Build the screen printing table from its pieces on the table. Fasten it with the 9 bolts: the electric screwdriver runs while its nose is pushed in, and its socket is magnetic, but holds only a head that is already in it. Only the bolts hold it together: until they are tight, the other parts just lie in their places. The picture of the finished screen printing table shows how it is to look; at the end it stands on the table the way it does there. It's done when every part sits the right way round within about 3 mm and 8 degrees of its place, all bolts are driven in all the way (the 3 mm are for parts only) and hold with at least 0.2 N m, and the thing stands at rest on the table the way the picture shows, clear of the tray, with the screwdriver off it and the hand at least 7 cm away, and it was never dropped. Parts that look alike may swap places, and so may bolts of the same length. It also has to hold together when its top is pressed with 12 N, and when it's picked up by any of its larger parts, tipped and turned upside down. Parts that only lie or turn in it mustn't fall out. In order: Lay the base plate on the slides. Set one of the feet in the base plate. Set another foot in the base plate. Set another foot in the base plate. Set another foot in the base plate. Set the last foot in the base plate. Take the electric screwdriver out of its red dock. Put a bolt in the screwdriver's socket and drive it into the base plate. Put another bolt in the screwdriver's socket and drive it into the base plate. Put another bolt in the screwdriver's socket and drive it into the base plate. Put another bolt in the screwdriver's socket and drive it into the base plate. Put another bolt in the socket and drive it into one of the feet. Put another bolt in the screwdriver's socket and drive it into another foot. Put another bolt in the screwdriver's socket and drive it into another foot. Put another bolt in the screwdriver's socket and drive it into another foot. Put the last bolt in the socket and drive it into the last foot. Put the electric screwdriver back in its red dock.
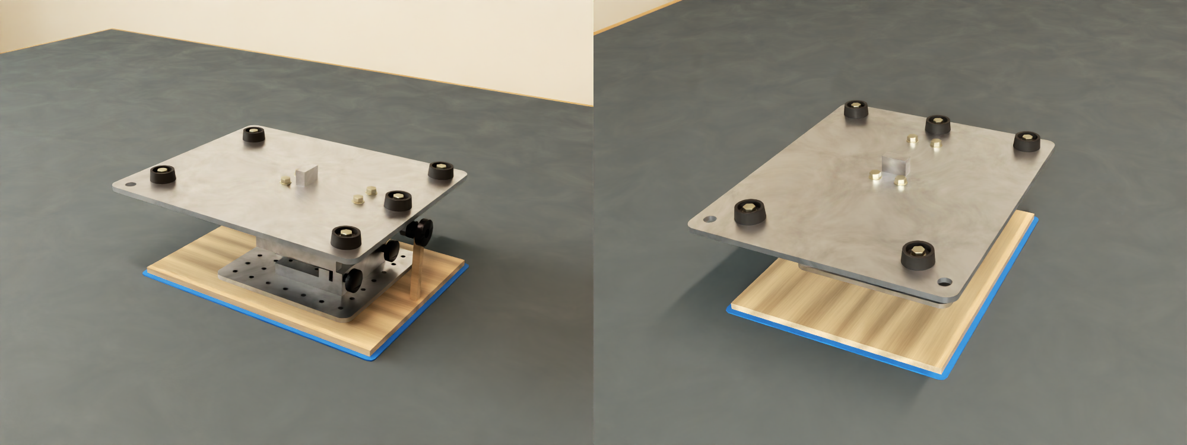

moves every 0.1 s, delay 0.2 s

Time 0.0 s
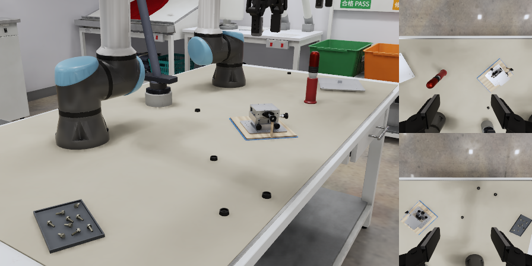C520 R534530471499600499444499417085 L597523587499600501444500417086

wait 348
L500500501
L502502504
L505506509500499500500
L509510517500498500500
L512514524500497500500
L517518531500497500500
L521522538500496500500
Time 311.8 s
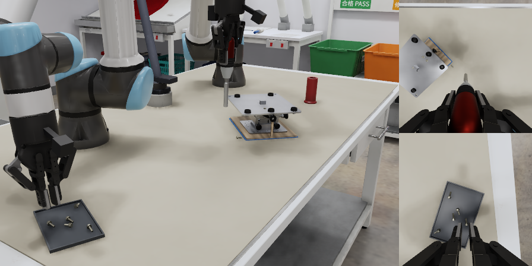C520 R431598415510599490435499424013 L518551516499600503445502416038

R501513500
R501515500
R502515499
R502514499
R501510499
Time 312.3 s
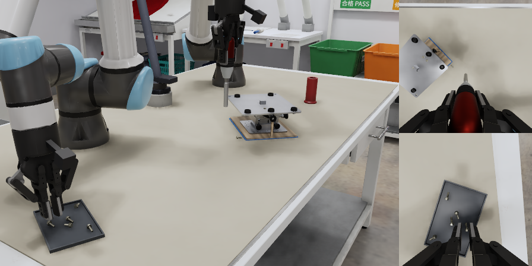C520 R432604414511599490435500424013 L518551516499600503445502416038

R500506499
R500503499
hold
hold
R500500500500500500488
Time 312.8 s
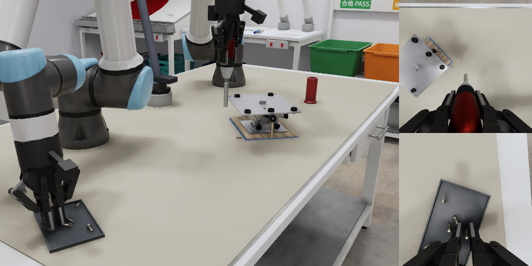C520 R432608414511599490435499424013 L518551516499600503445502416038

hold
hold
hold
hold
hold
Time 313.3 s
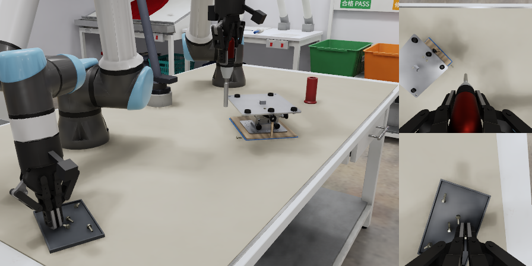C520 R432607414511599490435499424003 L518551516499600503445502416038

hold
hold
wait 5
R500499500
R500497500
R500493500
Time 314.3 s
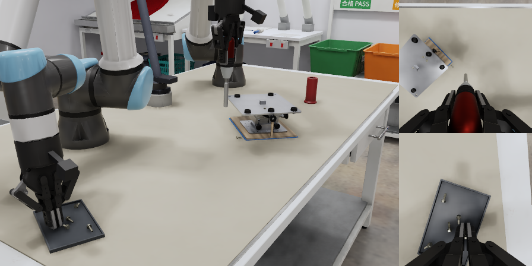C520 R432607414511599490435499424003 L518551516499600503445502416038

R501488501501500500500
R505484505503501500500
R510482512505503499500
R516483520508506499500
R523487528512508499500
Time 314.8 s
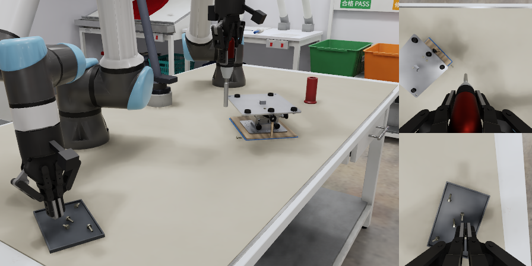C520 R435601416511599493433502426003 L518551516499600503445502416038

R528490534515509499500
R532493537516510499500
R534494539517511499500
R535495542518511500500
R535495544518511501500
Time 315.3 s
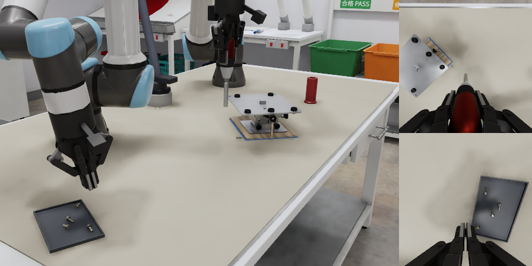C520 R450596434513598516421519442003 L518551516499600503445502416038

R535496543518510501500
R535496543519510502500
R535497543519510503500
R535498542518510503500
R534499541518510504500
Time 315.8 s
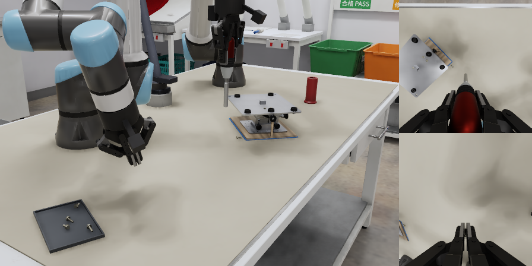C520 R469593457514589543411530466003 L518551516499600503445502416038

R534499541519510504500
R534498541518509505500
R534498541518509506500
R534499541518509506500
R534500540519508507500
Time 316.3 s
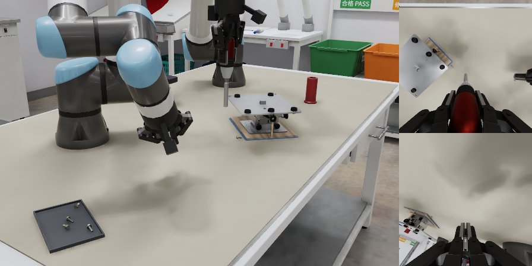C520 R487592479515573566404527491003 L518551516499600503445502416038

R535500540519507508500
R535501540518507508500
R535501540517506508500
R533501538517505508500
R528500532515505507500
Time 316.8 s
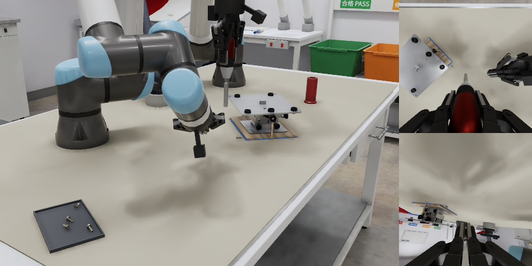C520 R505592501514552584401512510003 L518551516499600503445502416038

R522500524512504505500
R515500516508503503500
R509500510505502502500
hold
R501500501
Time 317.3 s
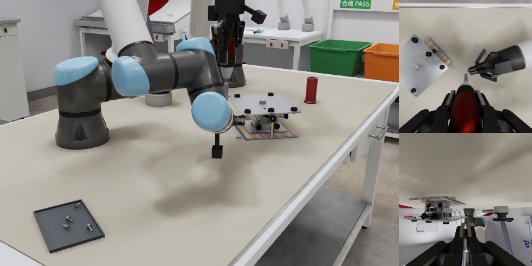C520 R516592513515536592401500516003 L518551516499600503445502416038

hold
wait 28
L500501500
L500502499
L500504499
L499505499
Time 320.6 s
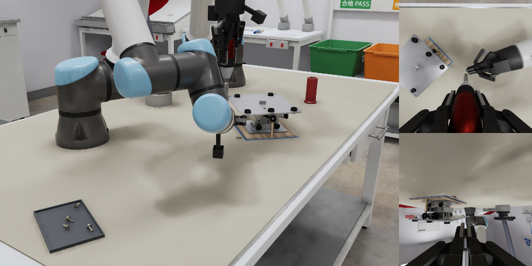C520 R516592513515536592401500516003 L518552516499600503445502416038

L499506498
L499506498
L499506499
L499504499
L500502500
